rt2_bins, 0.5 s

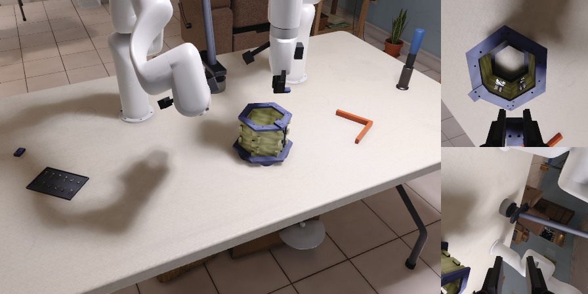R 379 -206 1009, -83 40 -40, -49 -18 85, 27. L 435 18 997, -2 1 -100, -92 39 2, 19. Camera 1307 -567 1572, -72 33 -62, 42 91 0

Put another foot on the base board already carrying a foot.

0 90 52 103 141 72 143 181 137 136 91 128 127 136 228
